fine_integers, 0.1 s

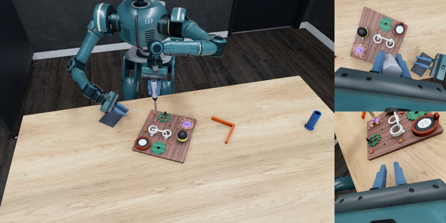R 479 -12 78, 0 80 -61, 97 -15 -20, 20. L 498 156 257, 34 0 -94, 0 -100 0, 28. Base. Camera 1374 360 1044, -69 -11 -72, -15 99 -1
47911,-1169,7845,-18345,-14166,-6999,1951,49791,15619,25657,-30899,-17,-5465,2773,0,0,0

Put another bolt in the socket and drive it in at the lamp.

46043,-2402,6992,-21032,-14286,-4929,1951,48185,20480,25096,-30881,-26,-5419,35,-3,9,-1
